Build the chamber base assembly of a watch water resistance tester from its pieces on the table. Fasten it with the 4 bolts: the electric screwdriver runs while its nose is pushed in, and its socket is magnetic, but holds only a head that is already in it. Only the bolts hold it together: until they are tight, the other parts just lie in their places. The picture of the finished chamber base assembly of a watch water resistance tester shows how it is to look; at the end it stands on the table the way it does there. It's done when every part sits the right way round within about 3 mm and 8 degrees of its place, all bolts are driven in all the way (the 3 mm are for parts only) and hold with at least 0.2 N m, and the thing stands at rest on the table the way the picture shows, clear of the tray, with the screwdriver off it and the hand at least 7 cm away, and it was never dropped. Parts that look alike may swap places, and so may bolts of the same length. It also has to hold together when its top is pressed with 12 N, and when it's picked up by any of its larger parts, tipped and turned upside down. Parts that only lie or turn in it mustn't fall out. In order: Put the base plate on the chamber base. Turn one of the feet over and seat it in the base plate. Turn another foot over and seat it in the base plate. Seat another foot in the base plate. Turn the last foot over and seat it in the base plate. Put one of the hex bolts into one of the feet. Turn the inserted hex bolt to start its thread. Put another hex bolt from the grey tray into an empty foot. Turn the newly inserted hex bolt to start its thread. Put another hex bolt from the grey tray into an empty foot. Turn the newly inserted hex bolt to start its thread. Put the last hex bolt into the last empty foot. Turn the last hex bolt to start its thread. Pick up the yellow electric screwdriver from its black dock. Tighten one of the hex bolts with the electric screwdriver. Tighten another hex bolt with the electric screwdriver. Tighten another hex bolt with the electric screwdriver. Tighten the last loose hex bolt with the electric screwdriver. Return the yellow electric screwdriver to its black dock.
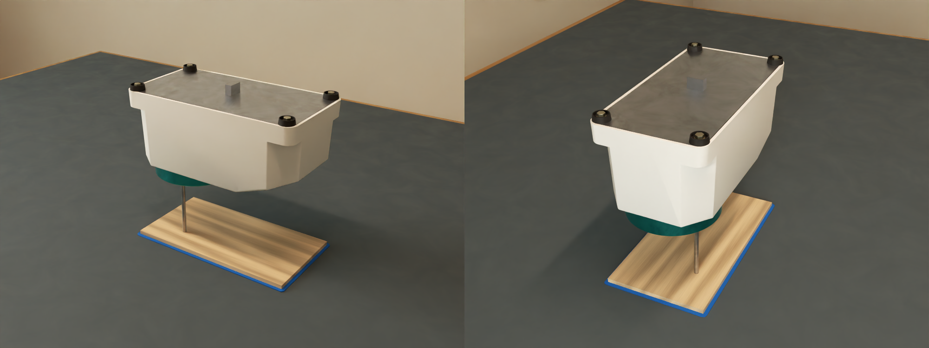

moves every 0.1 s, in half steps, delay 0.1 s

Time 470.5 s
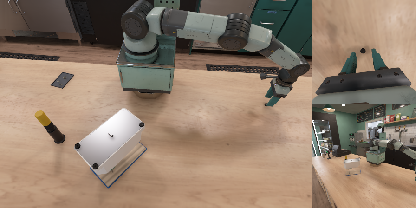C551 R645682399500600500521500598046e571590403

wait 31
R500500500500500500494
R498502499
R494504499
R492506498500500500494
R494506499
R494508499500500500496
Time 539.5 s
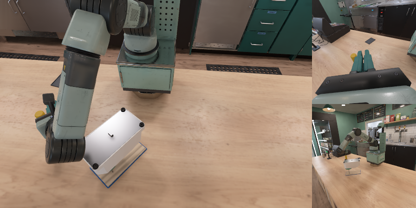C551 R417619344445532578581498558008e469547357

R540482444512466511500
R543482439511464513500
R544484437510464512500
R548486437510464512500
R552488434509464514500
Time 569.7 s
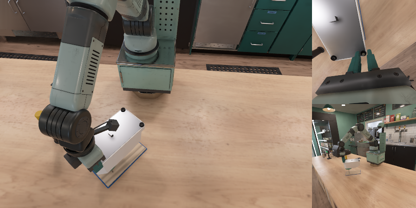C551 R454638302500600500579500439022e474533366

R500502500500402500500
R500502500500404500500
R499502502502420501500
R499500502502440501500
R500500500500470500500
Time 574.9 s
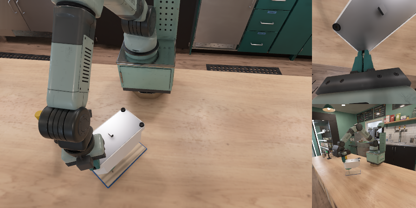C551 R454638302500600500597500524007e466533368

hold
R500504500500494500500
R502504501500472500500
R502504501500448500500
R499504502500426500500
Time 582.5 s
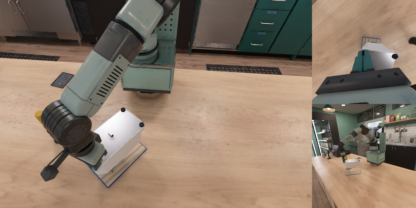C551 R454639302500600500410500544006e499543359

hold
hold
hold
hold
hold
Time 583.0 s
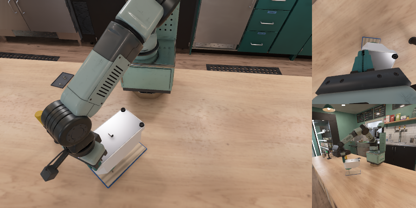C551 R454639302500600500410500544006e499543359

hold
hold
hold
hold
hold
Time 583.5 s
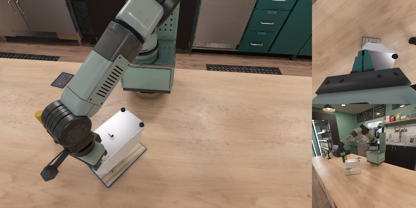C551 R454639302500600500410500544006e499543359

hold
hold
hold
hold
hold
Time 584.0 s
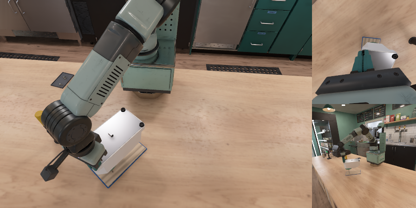C551 R454639302500600500410500544006e499543359

hold
hold
hold
R501496498500498500512
hold
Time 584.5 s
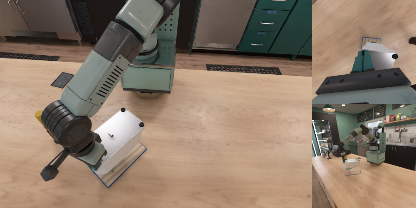C551 R454639302500600500410500544006e499543359

hold
hold
R499500502501492498504
R500500500501468498500
R500500500500442500500
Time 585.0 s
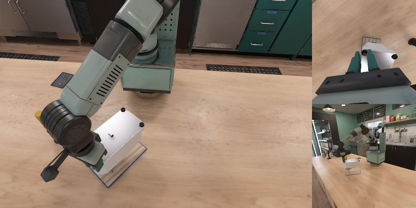C551 R454638302500600500408500539022e499542359

R502500501500418500500
R499500502500404500500
R500500500500398500500
R500500500500394500500
R500500500500396500500
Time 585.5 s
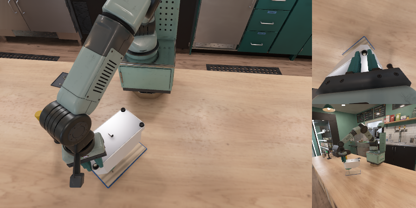C551 R454638302500600500409500459022e492538361

R500500500500394500500
R500498500500396500500
R500498500500396500500
R500500500500394500500
R500502500500396500500
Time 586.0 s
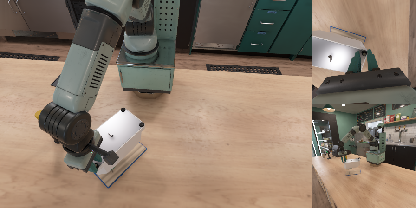C551 R454638302500600500474500404022e484535364

R500500500500396500500
R500500500500394500500
R499500497500394500500
R499500497500394500500
R500498500500396500500
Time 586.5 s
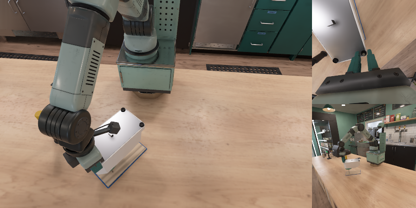C551 R454638302500600500572500431022e475533366

R502500501500402500500
R500500500500418500500
R499500502500438500500
R499500502500468500500
hold
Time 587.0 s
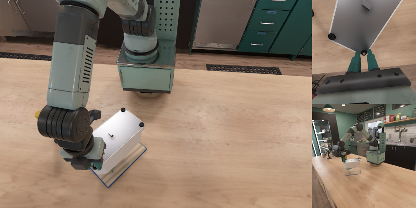C551 R454638302500600500600500498022e468533368

hold
R500500500500500500500
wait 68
R500498500
R496486503
R488474510500498500500
R467474528500494500500
R448480545500490500500
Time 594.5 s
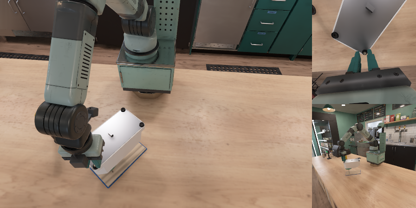C551 R453635303500600500600500500022e468531369

R434488563500486500500
R429490572500484500500
R424492578502482501500
R426496579502480501500
R429498581500478500500
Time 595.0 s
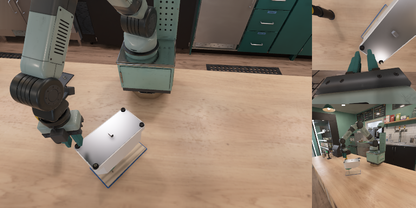C551 R438632317500600500599500511022e459524380

R433496582500478500504
R434498585502476501500
R434502585502474501500
R435504588500474500500
R438506590500474500500
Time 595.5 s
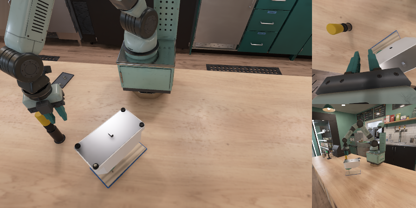C551 R417631342500600500594500535026e451519394

R438508590500472500500
R440510591500472500500
R441510589502472501503
R441512589502470501500
R445516589500470500500
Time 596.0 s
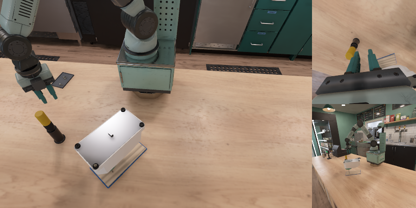C551 R401633366500600500582500557028e442518406

R445518593500472500496
R446520591502472501500
R449522591502472501497
R451526592499472502500
R452528592499472502500
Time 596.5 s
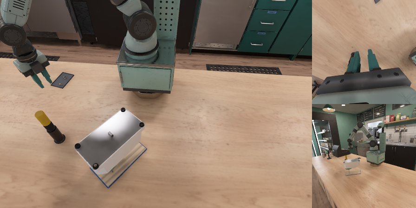C551 R386638390501600500564499577025e433520418

R455534592500474500500
R457540588500474500500
R460544585502474501500
R461548584502476501500
R465558581500478500500
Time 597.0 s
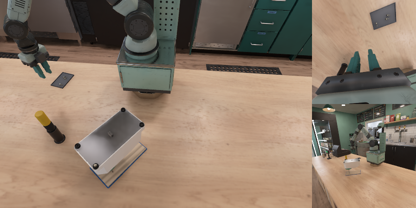C551 R374648414500600500543500590026e423526432

R471564573499480502504
R475576566502480501500
R478584556502482501500
R482586543500486500500
R490582529499488502504
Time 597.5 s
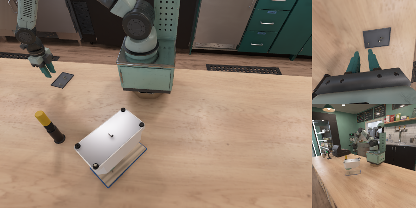C551 R366667433501600500525499597026e411541444

R495562513499492502504
R498544504500494500500
R500522500
R500508500502500501497
hold
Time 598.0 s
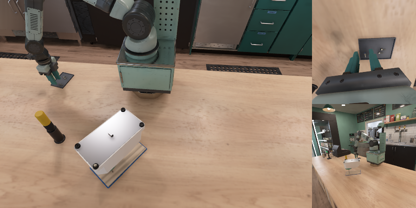C551 R365682437501600500517500598031e404552447

hold
hold
hold
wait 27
R500502500500500500495
R502508501500502500500
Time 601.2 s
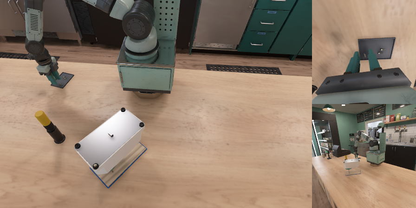C551 R365682437500600501518499598028e404552447

R502512501500504500495
R502512501500506500500
R500510500500504500495
R500510500
R500510500
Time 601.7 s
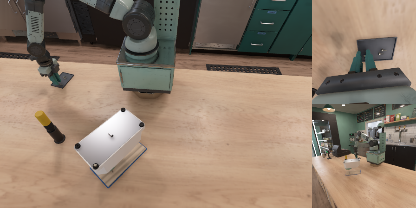C551 R365685437500600501521499598014e403554446

R500510500
R500510500
R500508500
R500504500500502500503
R502504501
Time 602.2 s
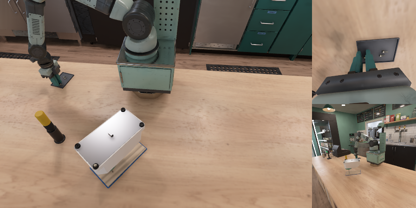C551 R365687437500600501521499598014e402556446

R502504501
R501504498500500500496
R501504498
R500500500
hold
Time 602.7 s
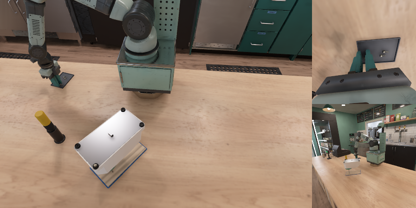C551 R365688437500600500522500598014e402556446

hold
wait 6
R500500500500500500486
hold
R500500500
hold
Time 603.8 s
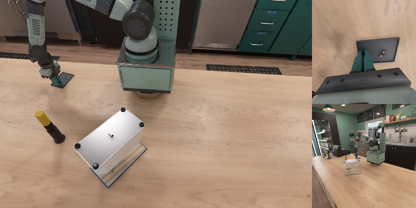C551 R365687437500600500522499598009e402556446

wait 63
R500496500
R500482500
R501464498499500502500
R498442495500500504500
R497424485503502508500
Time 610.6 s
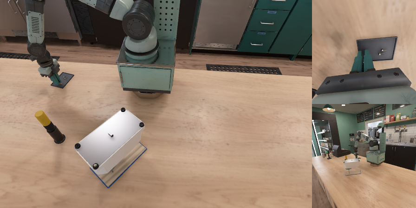C551 R366684437500600500522500598008e403553446

R498418470503502511500
R500414453503502513500
R505422437503504515500
R509430426505504516500
R514436415504504518500
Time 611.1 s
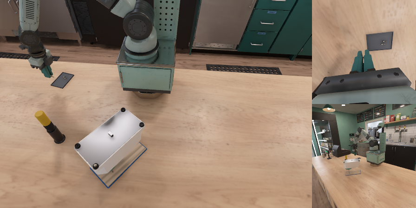C551 R365663427489599503524500597008e414535437

R522442414504504518500
R528444411506504519500
R531450413508504520500
R537458411507504522500
R543464412506504523500e587482401
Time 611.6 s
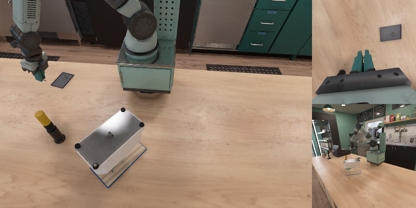C551 R371648406474596508527500596008e432523411

R549466413506504523500e593488411
R552470417509506522500e594496418
R557472419509506522500
R559474425508506524500
R563474427508504524500
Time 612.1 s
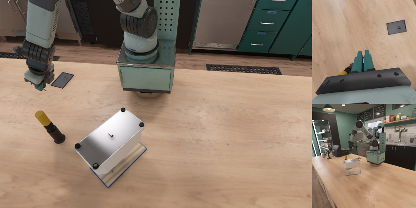C551 R385638382452586517532499595008e457520387

R569476427508504524500
R573478432508506524500
R576480436510506523500
R582482441510506523500
R584484446510506523500
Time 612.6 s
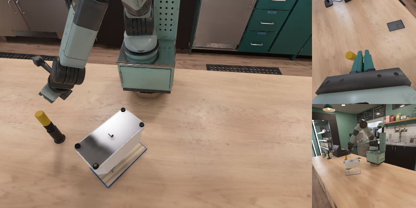C551 R403631363435572525536500593008e483524375

R588484451510504523500
R593484456510504523500
R595486459510504521500
R593490463510506521500
R594492465510506521500
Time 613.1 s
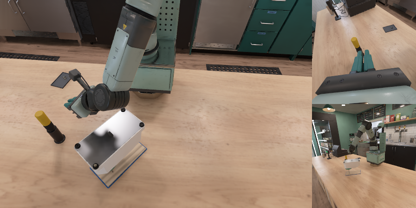C551 R428626350423554534540500592008e503530371

R598494467510504521500
R599494474511504519500
R603496479509504518500
R602498481508504515500
R600500484508504515500
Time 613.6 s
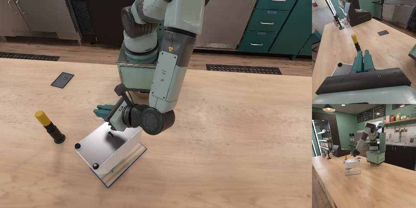C551 R455625342416536541544501590008e519540368

R606504487508504515500
R601506491507504513500e560552502
R590512495506504510500
R570518495504502509500
R539524498
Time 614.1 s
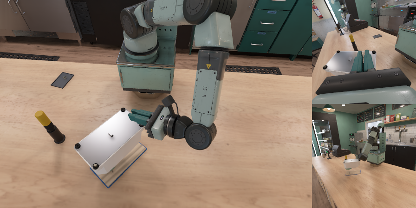C551 R480625339414524545546500589008e534553368

R516526499
R503516499502502501500
hold
R500500500500500500500
hold
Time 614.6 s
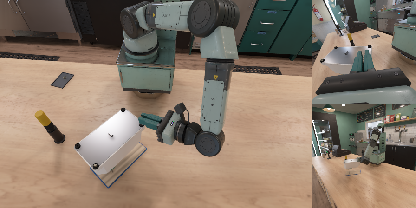C551 R487630339414519547548500588008e536559367

hold
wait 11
R500504500
R500508500
R500510500
R498510499
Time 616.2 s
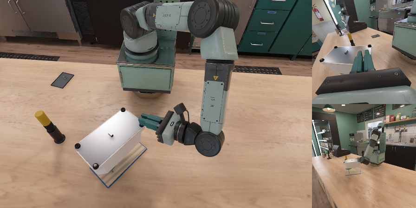C551 R487631339414520546547500588008e537559367

R498508499
R500504500
hold
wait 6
R500502500
hold
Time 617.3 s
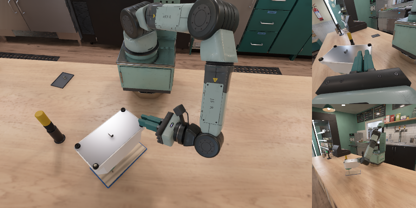C551 R487633339414520546547500588008e537560366

R500504500
hold
R500502500
R500502500
hold
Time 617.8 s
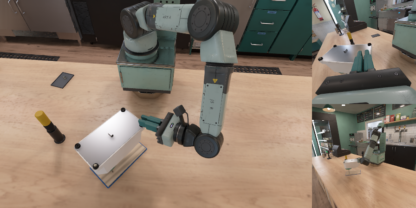C551 R487633339414520546547500588008e537561366

R500504500
hold
R500504500
hold
hold
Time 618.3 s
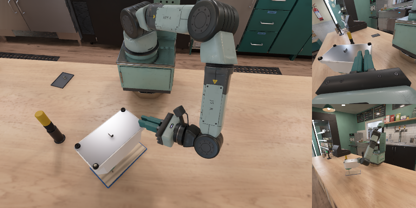C551 R487634339414520546547500588008e537561366

hold
R500502500
hold
R500504500
hold
R500502500
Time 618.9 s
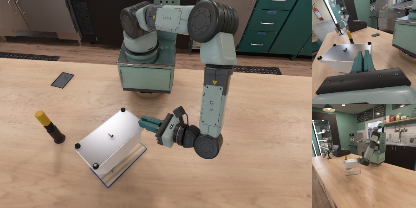C551 R487635339414520546547500588008e537562366

R500502500
R500504500
hold
R500502500
hold
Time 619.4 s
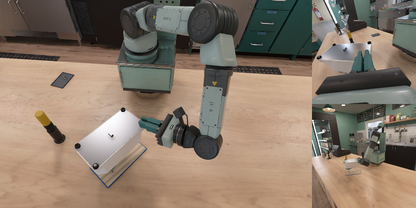C551 R487636339414520546547500588008e537562365

hold
hold
hold
Re459482479
hold
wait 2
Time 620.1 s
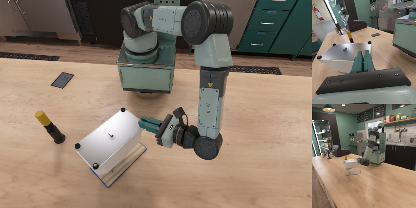C551 R487636339414520546547500588008e532560363

R500500500500500500515
R500500500500500500514
hold
hold
R500500500497500496500
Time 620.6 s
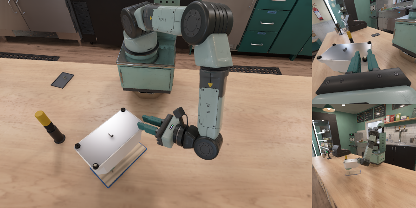C551 R487636339414520546547500588023e532560363

R499500502494500490500
R499498502489500481500
R497498501487500473500
R497498501484500469500
R498500499482500468500
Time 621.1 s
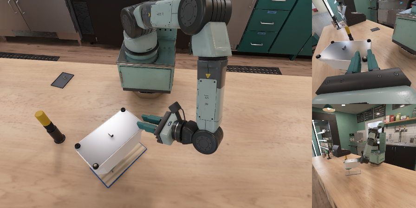C551 R487635339417534544547500588022e528552365

R500500500482500466500
R500500500483500467500
R500500500482500468500
R503500499482500468500
R503500499482500466500
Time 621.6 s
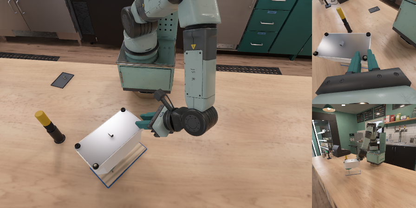C551 R487635339431563537547500588022e519537371

R501500498482500466500
R503500499483500467500
R503502499482500468500
R503504499482500468500
R501502498482500466500
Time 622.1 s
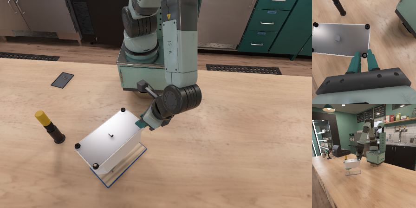C551 R487636339454586524547500588022e507524379

R501502498482500466500
R501504498483500467500
R503506499483500467500
R501506498483500467500
R500504500485500472500
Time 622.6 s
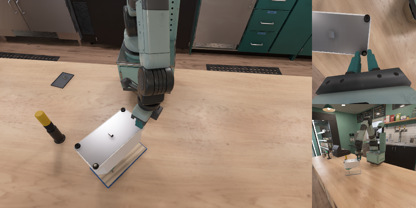C551 R488637339483598509547500588022e493517386

R500504500489500478500
R500502500491500486500
hold
hold
hold
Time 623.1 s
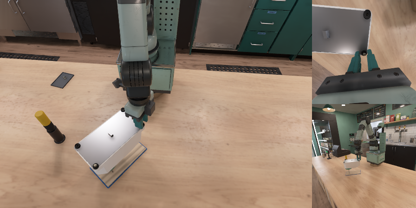C551 R488638339500600500547500588022e485514389

hold
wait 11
R500500500500488500500
R501500498500458500500
R501500498500434500500
R500500500500426500500
